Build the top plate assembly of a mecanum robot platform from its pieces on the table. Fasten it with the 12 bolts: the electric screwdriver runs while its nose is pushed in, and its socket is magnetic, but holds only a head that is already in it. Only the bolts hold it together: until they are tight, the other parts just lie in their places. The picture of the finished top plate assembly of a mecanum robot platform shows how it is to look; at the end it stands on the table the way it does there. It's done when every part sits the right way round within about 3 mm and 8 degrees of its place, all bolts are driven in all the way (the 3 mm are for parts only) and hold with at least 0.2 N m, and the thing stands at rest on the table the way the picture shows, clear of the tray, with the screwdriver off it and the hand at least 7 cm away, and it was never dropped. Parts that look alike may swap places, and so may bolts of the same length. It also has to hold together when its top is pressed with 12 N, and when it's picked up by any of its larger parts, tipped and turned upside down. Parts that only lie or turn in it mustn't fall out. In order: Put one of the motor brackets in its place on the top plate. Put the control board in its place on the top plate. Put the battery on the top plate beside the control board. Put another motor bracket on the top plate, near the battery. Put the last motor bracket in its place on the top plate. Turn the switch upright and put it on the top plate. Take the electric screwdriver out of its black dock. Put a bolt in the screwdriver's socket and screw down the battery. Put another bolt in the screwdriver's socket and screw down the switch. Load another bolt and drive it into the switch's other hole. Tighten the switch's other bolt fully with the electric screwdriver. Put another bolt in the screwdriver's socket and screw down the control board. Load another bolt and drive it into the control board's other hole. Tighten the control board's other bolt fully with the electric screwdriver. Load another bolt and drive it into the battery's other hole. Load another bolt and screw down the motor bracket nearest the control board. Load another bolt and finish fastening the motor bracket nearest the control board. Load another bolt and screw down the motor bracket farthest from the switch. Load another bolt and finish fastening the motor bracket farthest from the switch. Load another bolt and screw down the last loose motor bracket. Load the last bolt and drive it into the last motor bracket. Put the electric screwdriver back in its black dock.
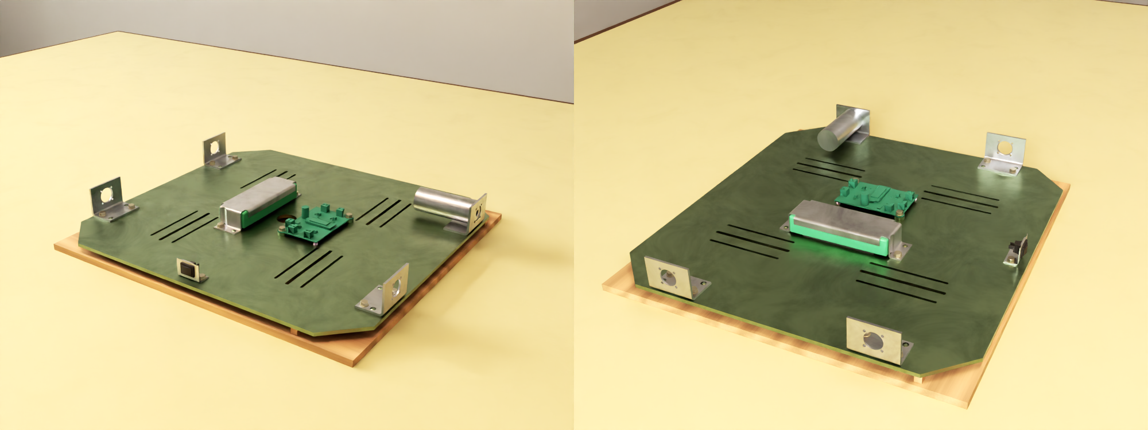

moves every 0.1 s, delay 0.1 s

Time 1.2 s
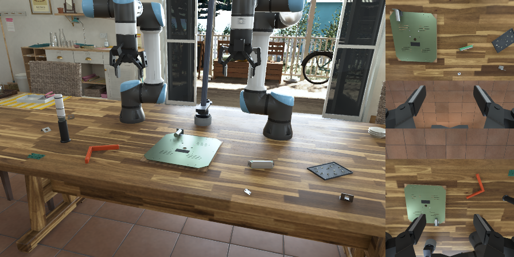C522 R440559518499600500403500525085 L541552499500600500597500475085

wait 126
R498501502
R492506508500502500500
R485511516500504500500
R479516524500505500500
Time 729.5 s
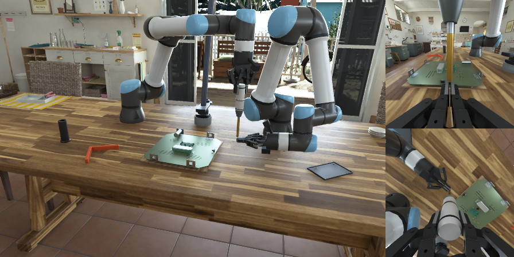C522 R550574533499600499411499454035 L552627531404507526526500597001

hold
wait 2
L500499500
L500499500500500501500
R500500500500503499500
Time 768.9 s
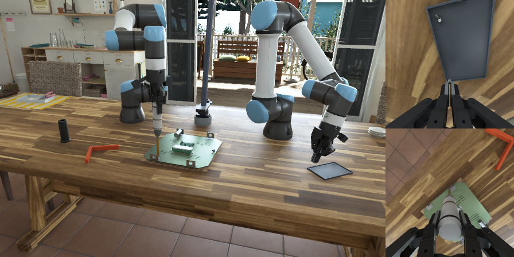C522 R466587513499600500447500585035 L624636504475597499524505403001

R541483508 L483497507508485508500
R547486510 L483497506509485508500
R547488511 L483497506509486507500
R548489512500499499500 L482498507509486507500
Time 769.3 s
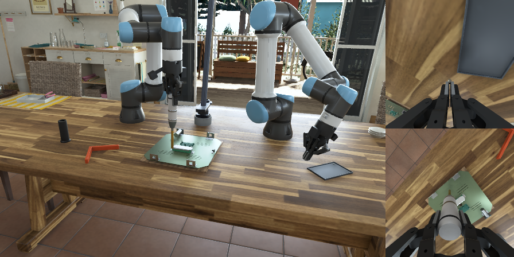C522 R484581517499600500447500585035 L616635507464593504543521412001

R547490511 L483498507510486507500
R549489511 L483498506511486507500
R548489510 L484498506511486506500
R549488510 L484498507511486506500
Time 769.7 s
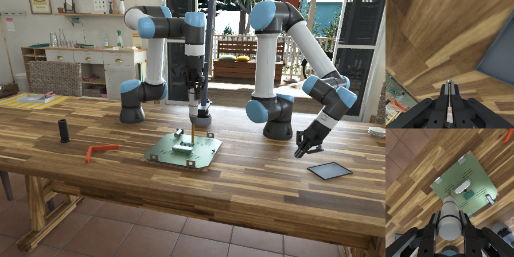C522 R505576522499600499446500584035 L609634510454588509558537428001

R548489511 L484498507511487506500
R548489512 L483498507511487506500
R547489511 L483498506512487505500
R548490510500499500500 L483498506512487505500
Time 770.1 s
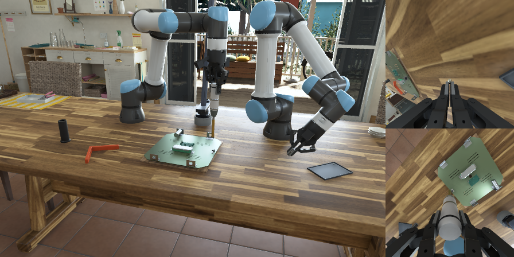C522 R525572527499600499446500584035 L602633513445582513567553448001

R547491509 L483498506513487505500
R544491509 L484498507513488505500
R538493508 L484498507513488504500
R526500505 L484498506514488504500
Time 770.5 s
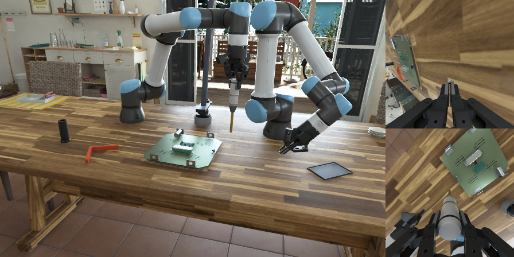C522 R545568532499600499445500584035 L594632515437576517571565473001

R513507502 L484498506514488504500
R504508501 L485499506514489504500
R500505500500500499500 L485499507514489503500
R499503500 L485498507514489503500
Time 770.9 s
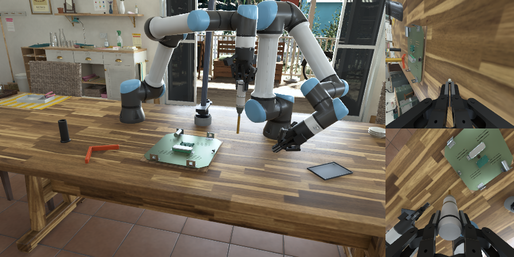C522 R551571533499600499445500584035 L587632518429567520569572503001

R499501500 L484498506515489503500
L485498506515490503500
L485497506515490503500
L485497506515490503500
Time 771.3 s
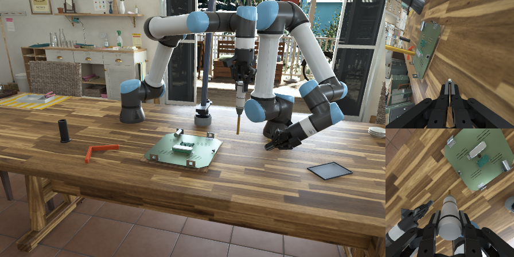C522 R550571533500600499445500584035 L581631521424560523564571527001

L486498506515491502500
L485498506516490502500
L485498506516491502500
L485498506516491502500
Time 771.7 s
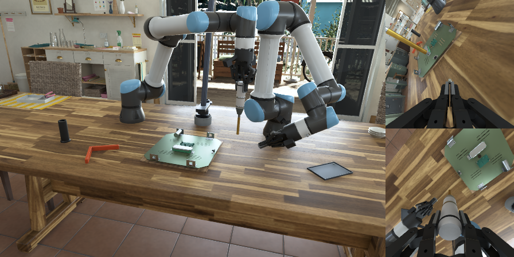C522 R550571533500600499445500584035 L574630523418552524556564552001

L486498506516491502500
L486498506516491501500
L485498506516492501500
L485497505517492501500
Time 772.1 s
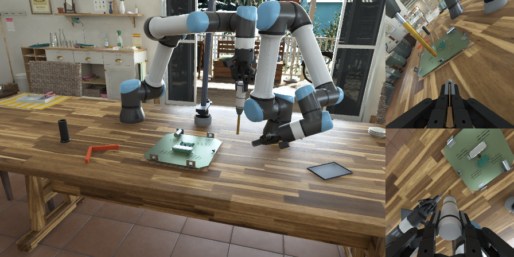C522 R550571533500600499445500584035 L568629526414545525547550573001

L485497505517493502500
L485498505516493502500
L485498506517493501500
L486497506517493500500
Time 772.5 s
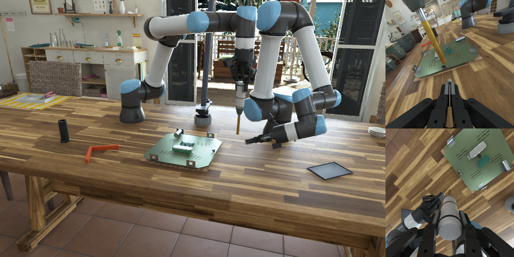C522 R550571533500600499445500584035 L561628528410536526537530588001

L487498505516493500500
L487499504515494501500
L489499503512495501500
L493499502508497500500
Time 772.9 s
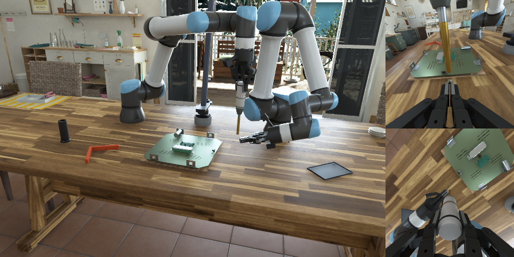C522 R550571533500600499445500584035 L555627530408529525529508595001

R500499500 L496500501505498500500
L498500501504499501500
L499500502502499500500
L499499501501499500500
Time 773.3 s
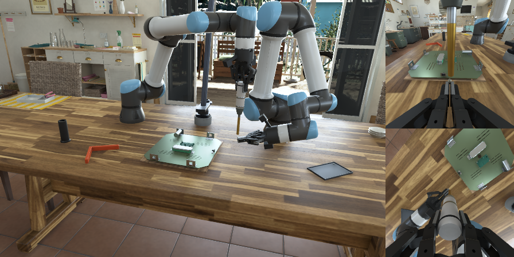C522 R550571533500600499445500584035 L553627531407527525526501597001

hold
L500499500
hold
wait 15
R498502499
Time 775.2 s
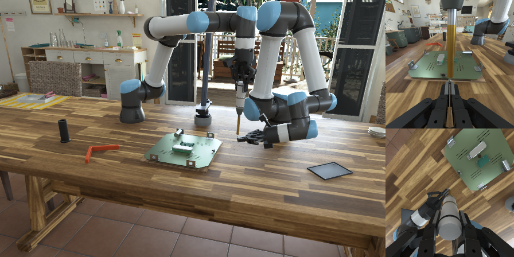C522 R550571533500600499445500584035 L553627531407527524525500597001

R497504499
R497503500
R499501500 L500501500
R500501500
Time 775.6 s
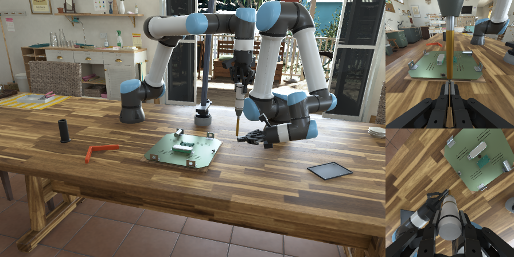C522 R549573532500600500445500584035 L553627531407527524525500597001

R500502500
R501500500
R501500499
R502500499
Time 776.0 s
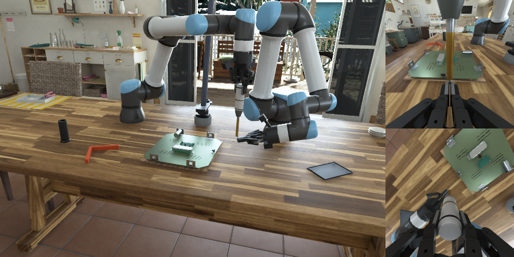C522 R549574532500600499445500584035 L553627531407527524525500597001

L500499500
R501499500
hold
hold
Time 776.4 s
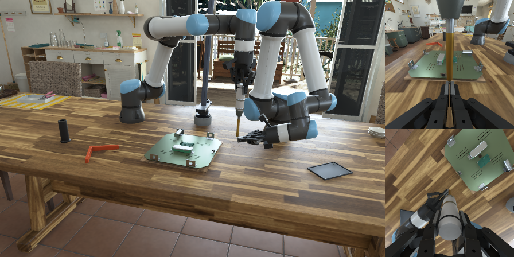C522 R550574532500600500445500584035 L553627531407527524525500597001

hold
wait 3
R500500500500498500500
R500500500500495500500
R500500500500491501500
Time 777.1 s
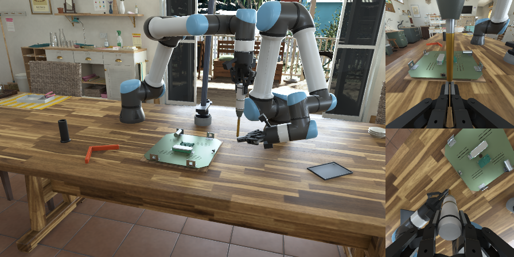C522 R550574532500600500444500583035 L553627531407527524525500597001

R500500500500486501500
R500500500500482500500
R500500500500481500500
R500500500500482500500
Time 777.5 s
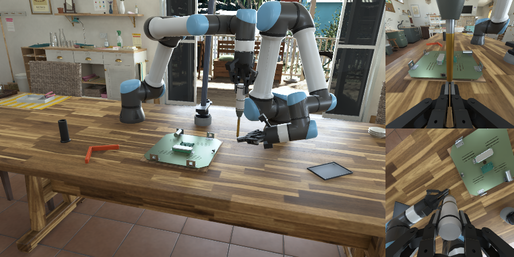C522 R550574532500600500429500570035 L553627531407527524525500597001

R500500500500482500500
R500500500500481500500
R500500500500481500500
R500500501500481500500
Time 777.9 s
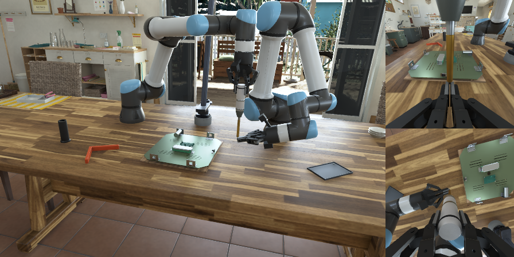C522 R550574532500600500412500548035 L553627531407527524525500597001

R500499501500482500500
R500499500500482500500
R499499500500481500500
R499499500500481500500
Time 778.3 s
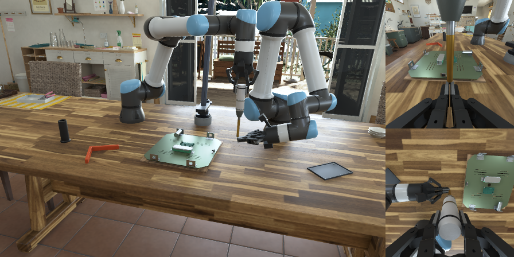C522 R550574533499600499402500521035 L553627531407527524525500597001

R500499500500482500500
R500500499500482500500 L500500500500500499500
R500500499500481500500 L501499500500500498500
R500499500500482500500 L501499500499500496500
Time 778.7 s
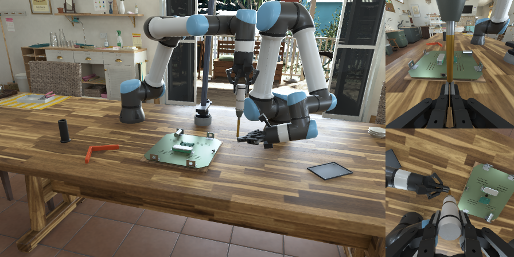C522 R550574532500600499400500493035 L553627531407528524525500597001

R499500500500482500500 L501499500499500495500
R499500500500482500500 L501499500498500494500
R499500500500484500500 L501499500498500493500
R499500500499487501500 L501498500498500493500
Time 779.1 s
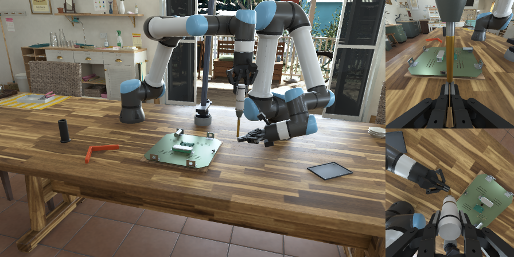C522 R550574532500600500406500466035 L553627531409535524525500597001

R499499500499491501500 L501499500499500495500
R499500500500495501500 L501499500499500497500
R499500500500498501500
L500499499500501499500
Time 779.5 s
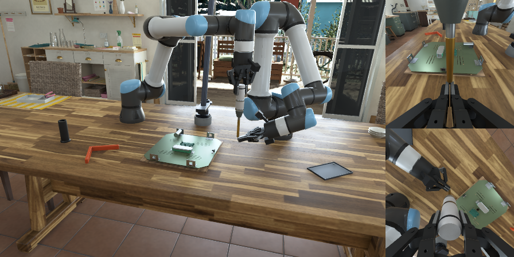C522 R549574532501600500412500453035 L554626531412543522525500597001

hold
L500500500500500500500
hold
hold
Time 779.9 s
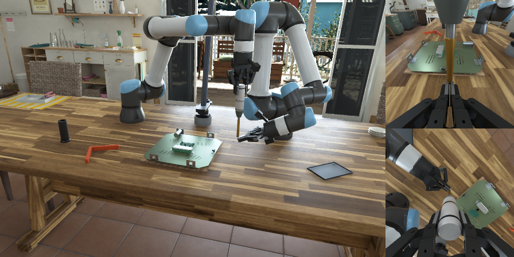C522 R549574532500600499412500453035 L553626531413543523526500597001

L501499500
hold
hold
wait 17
L500500500500500500514
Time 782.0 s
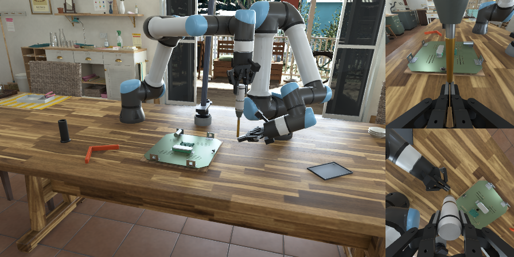C522 R549574532500600499412500453035 L554626531413543523525500597001

L500500500500500500512
hold
hold
hold
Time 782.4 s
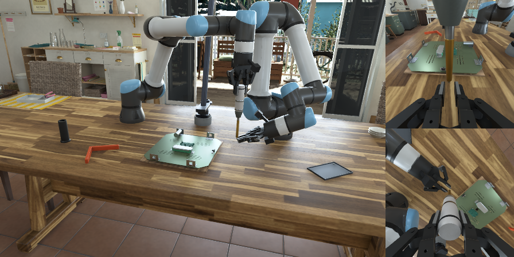C522 R549575532499600499412499453035 L554626531413543523525500597018

hold
R500498500
R500495500 L502499499
R499492500 L505498499500500500482
R491492495 L514497498501499498500
R480494489 L525496496502498495500
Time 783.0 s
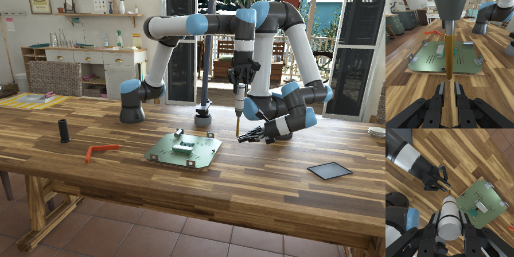C522 R549573532499600499412499453035 L555626531413543523525500597009

R469499482 L536498493503497490500
R464504478 L543502492505496486500
R460506476 L546504492505494484500
R459507477 L546505493505493483500
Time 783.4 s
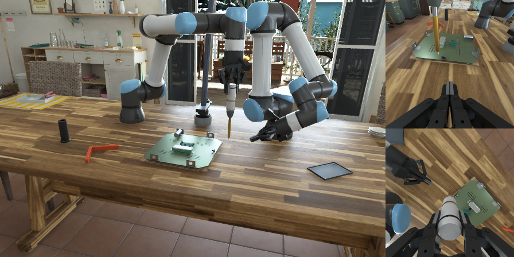C522 R535574524500600499412499453035 L571626528419555520518491598000

R460505478 L544505493505492483500
R460506478 L543505492505491483500
R462506477 L540504492505491484500
R461507475 L539505492505490484500
